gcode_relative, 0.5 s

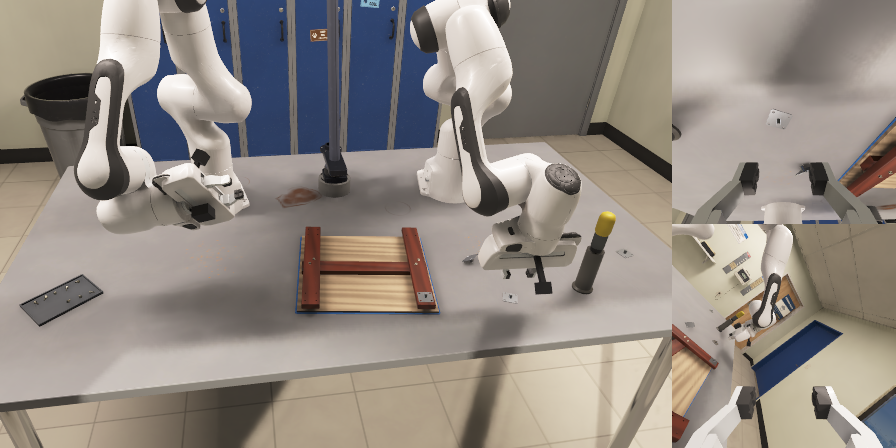R 472 -291 1050, 17 94 29, 49 -34 80, 49. L 582 323 854, -22 2 -98, -6 -100 0, 44. Camera 1417 -241 1576, -82 14 -55, 16 99 2

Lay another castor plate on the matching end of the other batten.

T1 G91 G1 X0.2 Y0.3 Z0.0
T2 G91 G1 X-1.0 Y1.3 Z-6.9 A-0.2 B0.0 C-0.5 S43.7
